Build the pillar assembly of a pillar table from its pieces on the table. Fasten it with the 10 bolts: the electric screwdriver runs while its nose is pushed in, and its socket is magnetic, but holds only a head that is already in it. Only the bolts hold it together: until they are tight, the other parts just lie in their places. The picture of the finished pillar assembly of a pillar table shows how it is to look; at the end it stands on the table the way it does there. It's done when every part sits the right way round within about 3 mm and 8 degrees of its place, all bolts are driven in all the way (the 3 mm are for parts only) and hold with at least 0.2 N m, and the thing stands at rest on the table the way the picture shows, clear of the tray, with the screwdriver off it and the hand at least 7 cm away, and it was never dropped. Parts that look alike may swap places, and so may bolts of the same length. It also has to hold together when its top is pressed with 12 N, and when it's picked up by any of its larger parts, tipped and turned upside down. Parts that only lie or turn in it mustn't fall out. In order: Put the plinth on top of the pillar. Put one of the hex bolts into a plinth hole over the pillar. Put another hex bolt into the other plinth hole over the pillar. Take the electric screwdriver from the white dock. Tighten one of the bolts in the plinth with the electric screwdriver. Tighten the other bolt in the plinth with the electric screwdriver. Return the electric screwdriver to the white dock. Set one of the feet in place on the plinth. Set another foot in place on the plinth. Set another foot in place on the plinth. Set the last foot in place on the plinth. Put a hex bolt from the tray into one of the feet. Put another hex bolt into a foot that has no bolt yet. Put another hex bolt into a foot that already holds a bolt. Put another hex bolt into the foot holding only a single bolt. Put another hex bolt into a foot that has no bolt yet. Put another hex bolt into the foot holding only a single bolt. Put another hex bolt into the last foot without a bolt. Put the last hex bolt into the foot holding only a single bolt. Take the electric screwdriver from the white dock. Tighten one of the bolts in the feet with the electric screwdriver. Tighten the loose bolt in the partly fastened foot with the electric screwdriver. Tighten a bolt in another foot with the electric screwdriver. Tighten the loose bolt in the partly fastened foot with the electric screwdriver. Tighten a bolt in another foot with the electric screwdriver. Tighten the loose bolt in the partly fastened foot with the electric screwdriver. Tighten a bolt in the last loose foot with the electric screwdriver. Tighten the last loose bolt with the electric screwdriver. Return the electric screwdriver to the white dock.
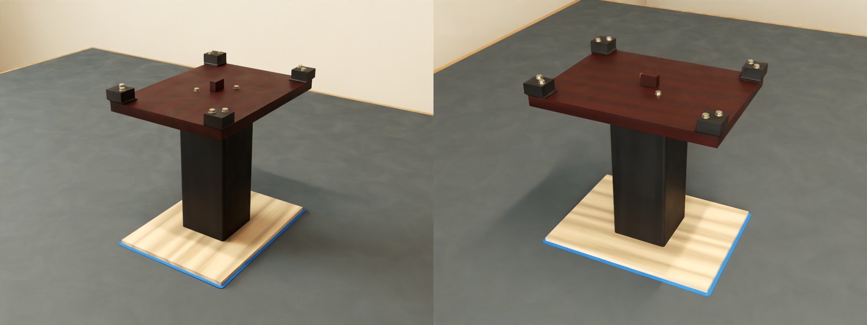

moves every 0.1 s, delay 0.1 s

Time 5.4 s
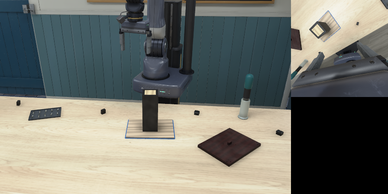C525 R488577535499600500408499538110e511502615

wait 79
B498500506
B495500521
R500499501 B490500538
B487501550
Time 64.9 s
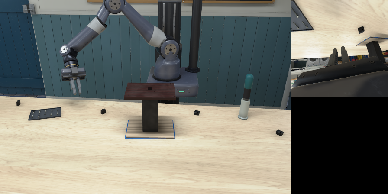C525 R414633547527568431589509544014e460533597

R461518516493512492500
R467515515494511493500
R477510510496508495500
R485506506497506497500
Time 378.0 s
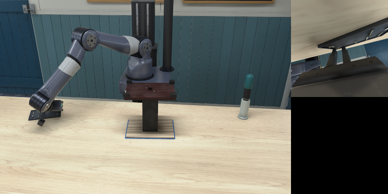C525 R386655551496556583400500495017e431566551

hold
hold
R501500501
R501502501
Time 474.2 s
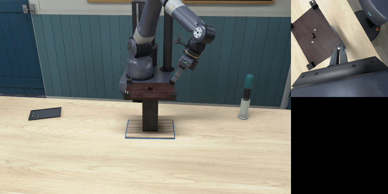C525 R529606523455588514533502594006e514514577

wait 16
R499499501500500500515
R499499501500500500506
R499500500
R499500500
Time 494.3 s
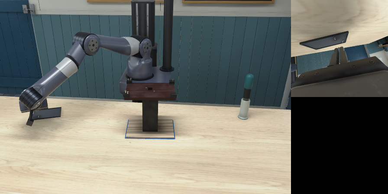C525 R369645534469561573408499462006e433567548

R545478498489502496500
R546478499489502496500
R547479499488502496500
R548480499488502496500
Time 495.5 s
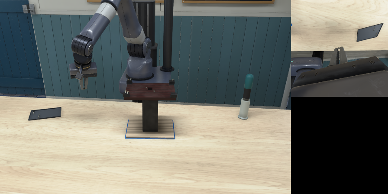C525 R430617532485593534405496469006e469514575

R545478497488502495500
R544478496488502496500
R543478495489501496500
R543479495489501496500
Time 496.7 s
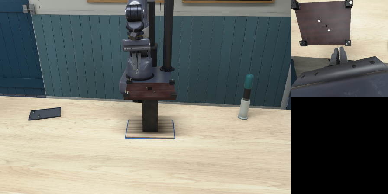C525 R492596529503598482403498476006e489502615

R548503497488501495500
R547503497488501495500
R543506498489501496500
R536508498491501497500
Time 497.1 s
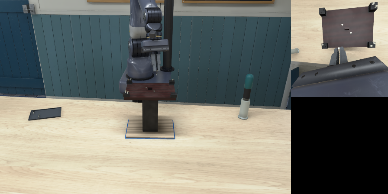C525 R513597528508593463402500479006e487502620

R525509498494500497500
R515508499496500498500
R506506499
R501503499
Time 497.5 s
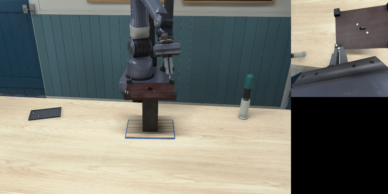C525 R525601527511588454402501480006e488502617

R499501499
hold
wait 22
R500500500
R500501500
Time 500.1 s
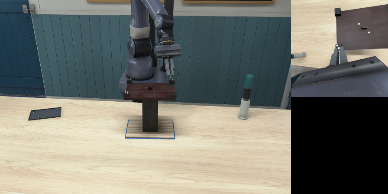C525 R525602527511588454402502480006e488502616

R499502499
hold
R499501500
hold
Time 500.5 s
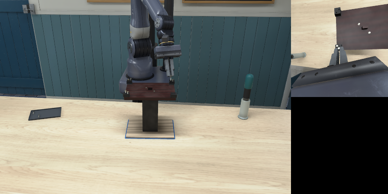C525 R525603527511588454402502480006e489502615

hold
R500500501
R499501500
hold
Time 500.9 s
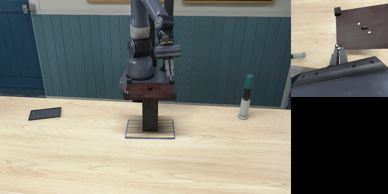C525 R525603527511588454402501480006e489502615

R499501500
R499501500
R500501500
R500502500
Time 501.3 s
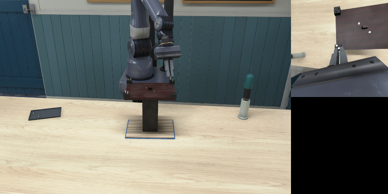C525 R525604527511588454402502480006e489502615

R499502500
R499503500
R499503500
R499503500
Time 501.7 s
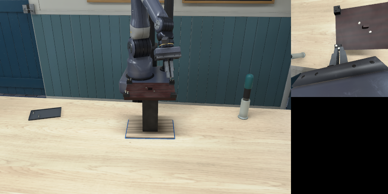C525 R525605527511588454402502480006e489502614

R499502501
hold
hold
hold
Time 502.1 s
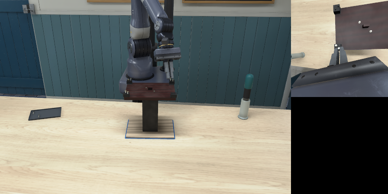C525 R525606527511588454402502479006e490502614

hold
hold
hold
hold
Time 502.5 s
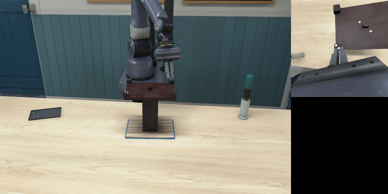C525 R525605527511588454402502479006e490502614

hold
hold
hold
hold
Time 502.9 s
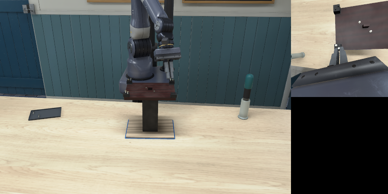C525 R525605527511588454402502480006e490502614

hold
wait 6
R500500500500500500514
R500500500500500500506
hold
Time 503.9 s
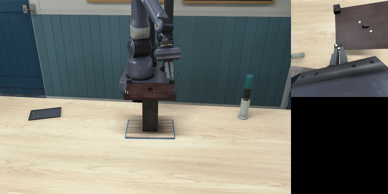C525 R525606527511588454402502479010e490502614

hold
hold
hold
hold
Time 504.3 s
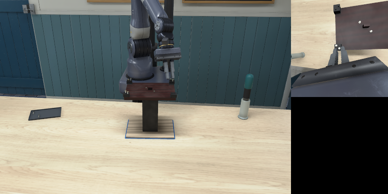C525 R525606527511588454402502479012e490502614

hold
hold
hold
hold
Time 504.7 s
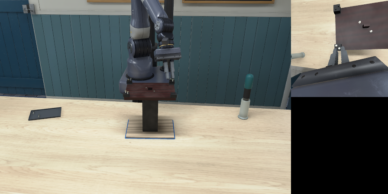C525 R525606527511588454402502479012e490502614

hold
hold
hold
hold
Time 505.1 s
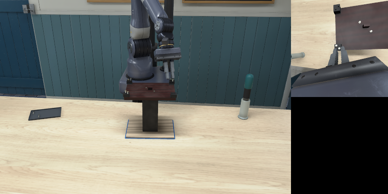C525 R525606527511588454402502480012e490502614

hold
hold
hold
hold
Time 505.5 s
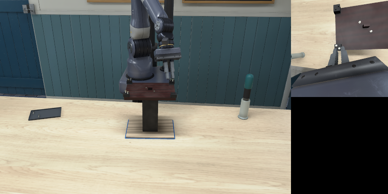C525 R525606527511588454402502480012e490502614

hold
hold
hold
hold
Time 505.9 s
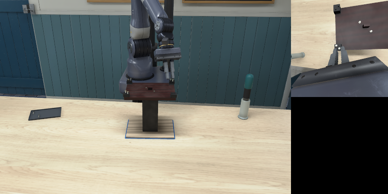C525 R525606527511588454402502480012e490502614

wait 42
R499499500
R499497500
R499493501
R498489502
R497485503500501499500
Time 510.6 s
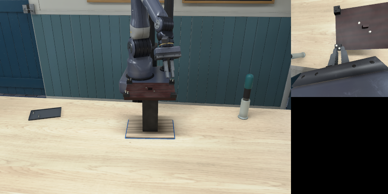C525 R525604527511588454402502480012e489502615

R491485503501504496500
R484487503501507494505
R476491503502510492500
R471495504502512489500
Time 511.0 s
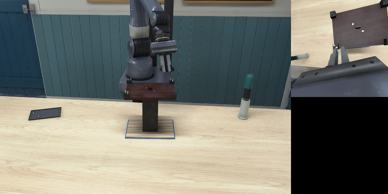C525 R520598528513588454401508487017e486502621

R469498503502513488497
R467500502503514488500
R468499501503514488500
R469499502503514489500
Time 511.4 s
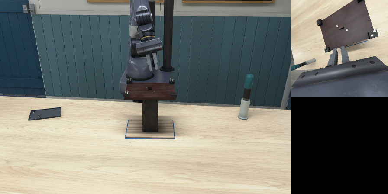C525 R506597530520587454404527508014e487502628

R468499501503514488500
R468500501502513488500
R467502501502514489500
R466503501503514489500
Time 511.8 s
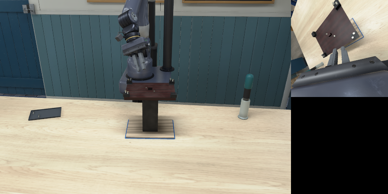C525 R492597530527584453414543528014e491502628

R466507500503514488500
R466510500503514488500
R465512501503514488500
R465513502503514488500
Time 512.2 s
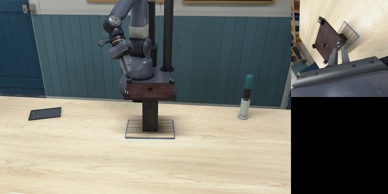C525 R477600531532581450432556547014e491502620

R466514502503514489500
R467514501503514489500
R468514501503514488500
R468514501503514488500
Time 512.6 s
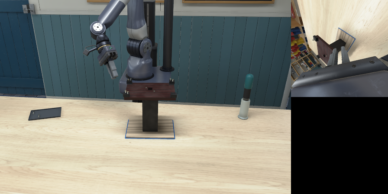C525 R462606532535577447455564562014e483502609

R468515501503514489500
R467515501503514488500
R468514501502513488500
R467513501502514488500
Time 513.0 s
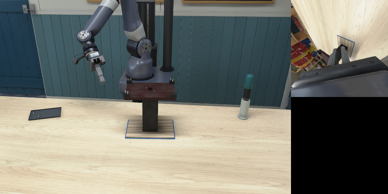C525 R448613532538572442482567572014e470505600

R467513502503514488500
R467514502503514489500
R466516502503514489500
R466516503503514488500
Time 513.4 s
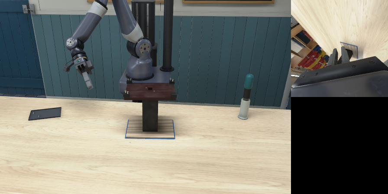C525 R433619533537568437510565575014e456510595

R467515503503513488500
R467513503502514488500
R469513502502514488500
R469514502503514488500
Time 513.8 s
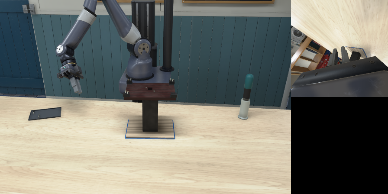C525 R419626534536563431538557573014e442518594

R469514501503514488500
R468514501503514488500
R468514501503514489500
R469514502502514489500
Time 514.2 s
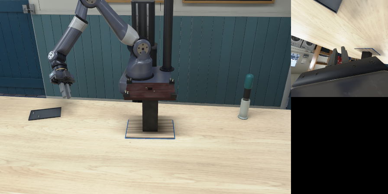C525 R405632535533560427562545565014e431526594

R468514502502514488500
R468514502503513488500
R467514501503514488500
R468514501503514488500
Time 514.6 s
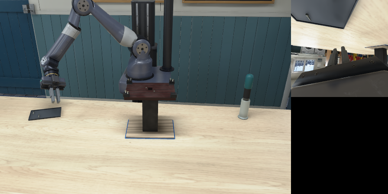C525 R390639535528558423581529551014e421535594

R469514501503514488500
R469514502502514489500
R471514502502513489500
R474513502502511490500
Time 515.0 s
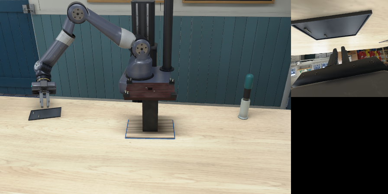C525 R376645536522556420594511534014e414544596

R480513501502509493500
R486513501501507495500
R493509501
R498505501
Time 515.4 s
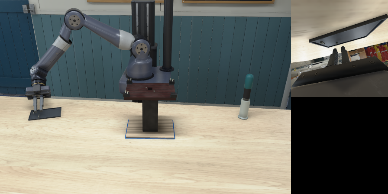C525 R368651536519556419598500522014e409552596

R501502500
hold
hold
hold
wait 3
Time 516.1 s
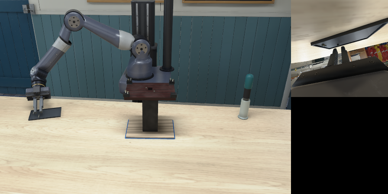C525 R368652536518556419598500522014e409554596

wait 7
R501502500
R501505500
R500506500
R500506500
hold
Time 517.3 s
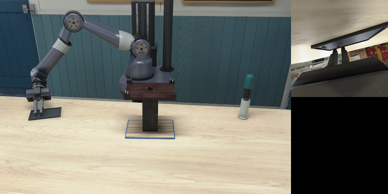C525 R368654536518556419598500522014e408555596

R500501501
R500500501501500500486
hold
R501500500500500500500
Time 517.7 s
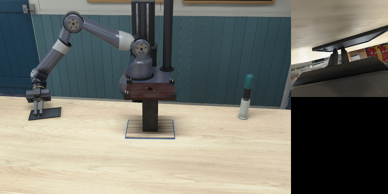C525 R368655537518556419598500522009e408556596

hold
hold
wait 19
R501498499
R502495499
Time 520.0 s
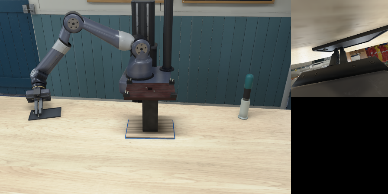C525 R368655537518556419598500522006e408556596

R502490500
R503485500501500501500
R510481498502498502500
R519478495504497504500
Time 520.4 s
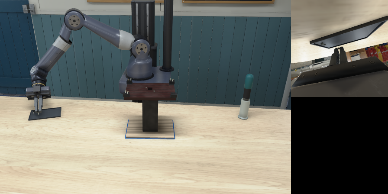C525 R369651536518557420597501522006e409552596

R530478492506495506500
R540478488507494507500
R544479487508493508500
R545478488509492509500
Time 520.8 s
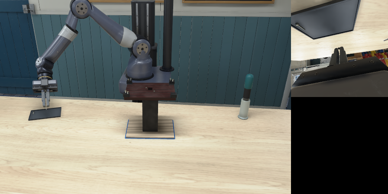C525 R383641532518566427595507530006e419538593

R546478488509492509500
R547478487509492508500
R548478487509492508500
R547480489508493509500
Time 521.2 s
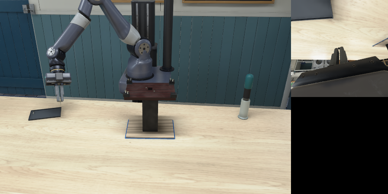C525 R403631526516577439589515543006e438522589

R547481490508493509500
R546482490509492508500
R546481488509492508500
R546480488508493508500
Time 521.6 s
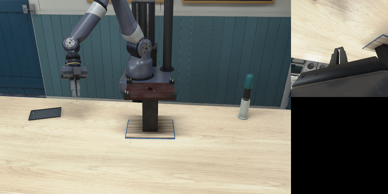C525 R424623521511586451581521555006e457512589

R545480488508493508500
R544481488509492508500
R543481488509492508500
R543480488509493508500
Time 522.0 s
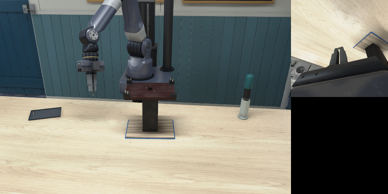C525 R443614515504593463571523566006e473506592

R544479487509493509500
R544480487508493509500
R544481487508492508500
R543483488509492508500
